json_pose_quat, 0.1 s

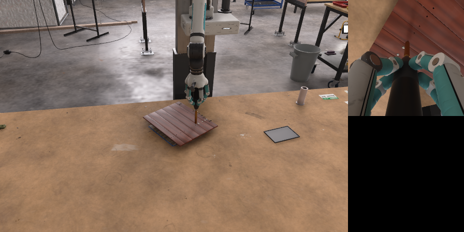R 630 -135 183, 0 4 -100, -97 -23 -1, 27, tips 0 -21 147, 20 -7 147, 13 17 146, -13 18 147, -21 -6 146. Base. Camera 1743 -397 864, -82 11 -56, 14 99 0
{"arm": {"position": [0.630, -0.135, 0.183], "rotation": [0.018, -0.783, 0.622, 0.012], "gripper": 0.027, "thumb": [0.000, -0.021, 0.147], "index": [0.020, -0.007, 0.147], "middle": [0.013, 0.017, 0.146], "ring": [-0.013, 0.018, 0.147], "little": [-0.021, -0.006, 0.146]}, "base": [0.000, 0.000, 0.000]}

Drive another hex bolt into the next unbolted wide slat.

{"arm": {"position": [0.630, -0.137, 0.184], "gripper": 0.012, "thumb": [-0.003, 0.004, 0.131], "index": [-0.007, 0.000, 0.130], "middle": [-0.006, -0.006, 0.127], "ring": [0.005, -0.015, 0.120], "little": [0.013, 0.007, 0.119]}}
